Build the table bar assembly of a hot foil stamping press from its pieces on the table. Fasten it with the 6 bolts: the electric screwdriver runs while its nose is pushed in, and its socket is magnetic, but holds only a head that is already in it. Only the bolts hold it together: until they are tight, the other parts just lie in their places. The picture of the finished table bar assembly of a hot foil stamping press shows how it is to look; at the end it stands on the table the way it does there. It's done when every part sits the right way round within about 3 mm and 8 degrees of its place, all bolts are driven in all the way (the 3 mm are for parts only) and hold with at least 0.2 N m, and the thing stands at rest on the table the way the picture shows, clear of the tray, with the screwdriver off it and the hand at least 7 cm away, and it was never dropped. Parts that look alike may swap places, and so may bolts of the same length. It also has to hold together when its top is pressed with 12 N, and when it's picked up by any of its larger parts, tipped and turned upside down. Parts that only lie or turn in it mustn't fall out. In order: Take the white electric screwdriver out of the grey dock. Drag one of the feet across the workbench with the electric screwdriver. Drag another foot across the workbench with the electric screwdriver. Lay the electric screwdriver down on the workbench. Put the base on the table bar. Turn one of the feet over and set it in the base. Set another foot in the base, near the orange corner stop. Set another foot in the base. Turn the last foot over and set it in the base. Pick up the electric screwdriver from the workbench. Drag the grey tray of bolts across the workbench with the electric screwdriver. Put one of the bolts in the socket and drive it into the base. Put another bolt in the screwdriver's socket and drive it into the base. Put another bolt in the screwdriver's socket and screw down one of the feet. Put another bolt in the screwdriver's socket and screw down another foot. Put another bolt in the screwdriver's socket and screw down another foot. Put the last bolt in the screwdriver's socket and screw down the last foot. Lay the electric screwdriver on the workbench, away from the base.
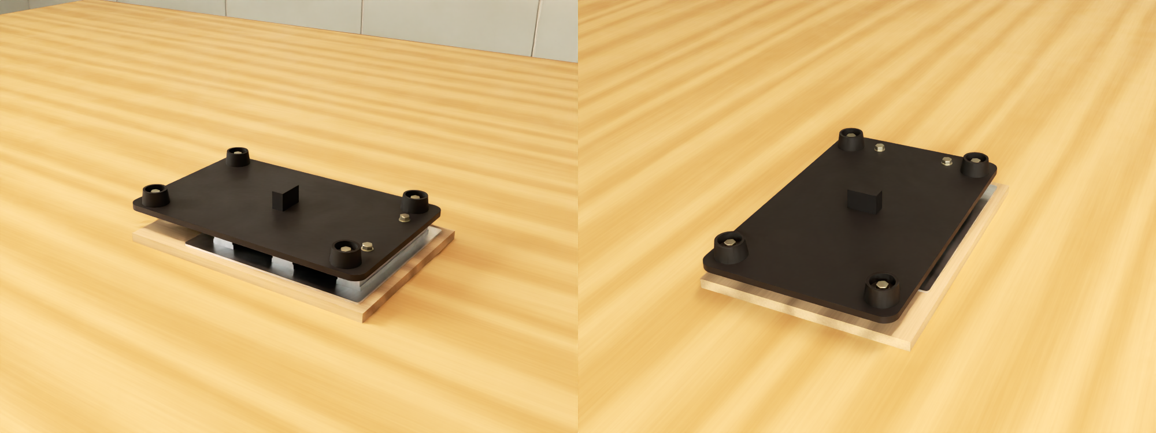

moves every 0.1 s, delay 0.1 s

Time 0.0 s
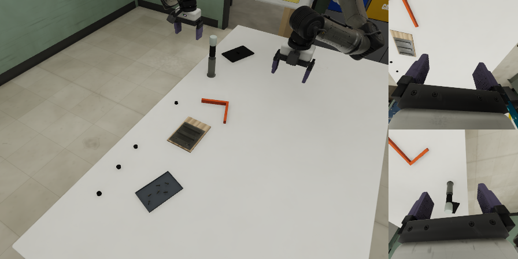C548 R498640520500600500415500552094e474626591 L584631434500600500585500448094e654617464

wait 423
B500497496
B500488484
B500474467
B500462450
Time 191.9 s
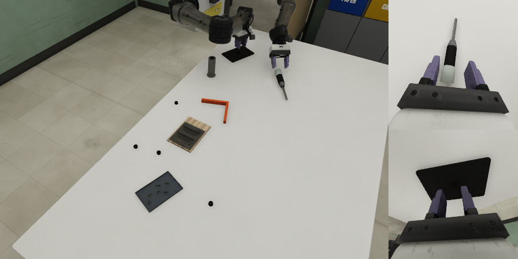C548 R571700593501600500416500446034e533637523 L616695538500557418400500499054e640649651

R499512499
R500506499
hold
hold
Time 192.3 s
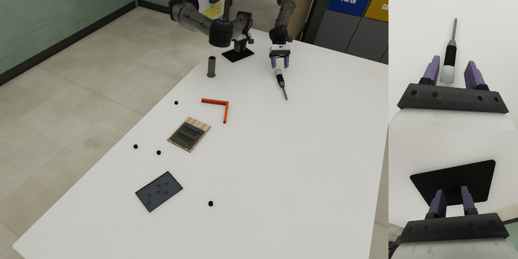C548 R571704593501600500416500446034e534640523 L616695538500557418400500499054e640649651

R500500500
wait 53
R500503500
R501507500500500500496
R501512500
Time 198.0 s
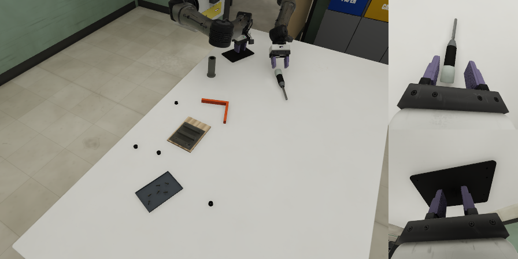C548 R571705593501600499416500446034e534641523 L616695538500557418400499499054e640649651

R500514500501500501492e501506500
R500511500
R500507499500500500500
hold
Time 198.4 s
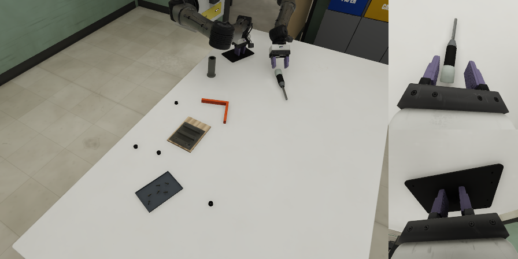C548 R571710593500600500416500446026e534643523 L616695538500557418400499499054e640649651

hold
R500500500500500500474
hold
hold
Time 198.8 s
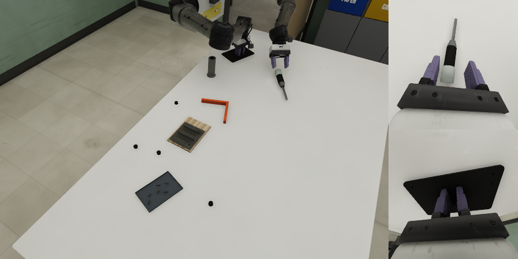C548 R571710593500600500416500446008e534643523 L616695538500557418400499499054e640649651

hold
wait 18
R500497500
R500492500
R501483500
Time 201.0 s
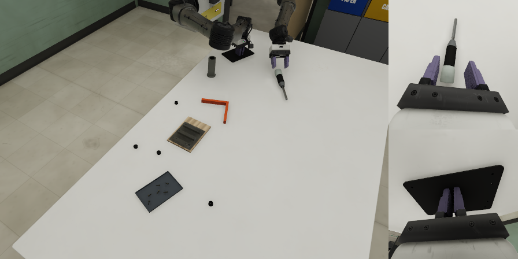C548 R571710593500600500416500446008e534643523 L616695538500557418400499499054e640649651

R501471500
R501467493500499500500
R501470480500497500500
R500479467500497500500
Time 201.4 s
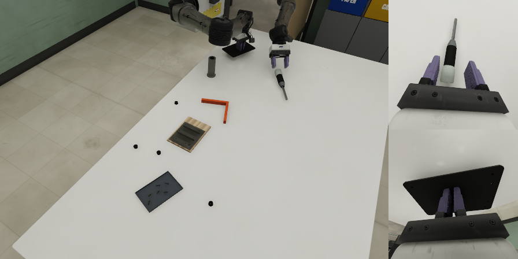C548 R571699591500600500417500445008e529635521 L616695538500557418400500499054e640649651

R500490457500497500500
R500498451500497500500
R499500450500497500500e461501485
R499499450500497500500
